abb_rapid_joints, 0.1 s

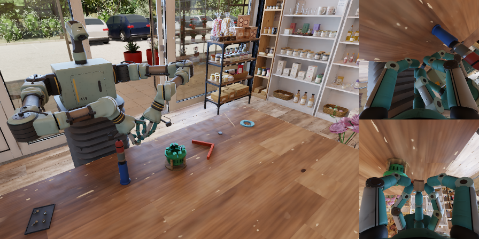R joints 84 18 -87 109 -114 69 103, 429 108 914, 0 56 -83, -86 43 28, 38, tips 0 -27 132, 23 13 132, -23 13 133. L joints 98 51 -104 116 -86 64 12, 430 123 916, -5 -53 -84, 90 -40 19, 15, tips 0 19 147, 6 -4 141, -16 -12 146. Torso joints 308. Base. Camera 1252 -254 1460, -72 52 -46, 59 81 -1
T_ROB_R: MoveAbsJ [84.4,18.2,-86.7,108.9,-114.3,69.5,102.7], vmax, fine, tool0;
T_ROB_R: g_MoveTo 37.6;
T_ROB_R: Set_thumb [0.0,-27.0,132.2];
T_ROB_R: Set_index [23.1,13.1,132.2];
T_ROB_R: Set_middle [-23.5,13.0,133.0];
T_ROB_L: MoveAbsJ [97.9,50.9,-103.6,115.8,-86.1,63.8,12.0], vmax, fine, tool0;
T_ROB_L: g_MoveTo 15.1;
T_ROB_L: Set_thumb [0.0,19.4,146.6];
T_ROB_L: Set_index [6.3,-3.7,141.0];
T_ROB_L: Set_middle [-16.0,-11.9,146.1];
Set_torso [308.3];
Set_base [0.0,0.0,0.0];

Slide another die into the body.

T_ROB_R: MoveAbsJ [85.9,20.0,-85.6,110.3,-112.5,70.7,101.9], vmax, fine, tool0;
T_ROB_R: g_MoveTo 37.5;
T_ROB_R: Set_thumb [0.0,-27.2,132.4];
T_ROB_R: Set_index [23.0,13.0,132.3];
T_ROB_R: Set_middle [-23.4,13.1,133.1];
T_ROB_L: g_MoveTo 0.0;
T_ROB_L: Set_thumb [0.0,9.3,142.3];
T_ROB_L: Set_index [5.4,-3.4,140.6];
T_ROB_L: Set_middle [-9.2,-0.3,141.0];
